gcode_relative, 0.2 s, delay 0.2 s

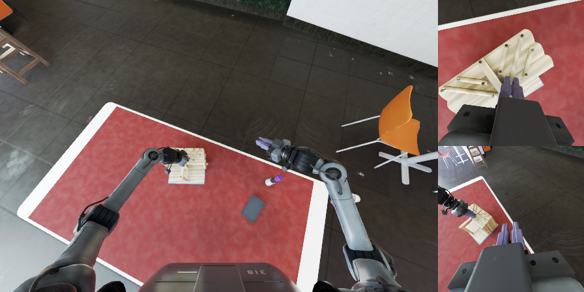R 481 -192 425, 60 60 -53, 71 -71 0, 10. L 473 200 174, 22 -22 -95, -71 -71 0, 6. Base. Head 0 69. Camera 216 0 1050, 36 0 -93, 0 -100 0

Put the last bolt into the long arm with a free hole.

T1 G91 G1 X0.0 Y0.0 Z0.0 A0.0 B0.0 C0.0 S9.8
T2 G91 G1 X0.0 Y0.1 Z-2.4 A0.0 B0.0 C0.0 S0.2
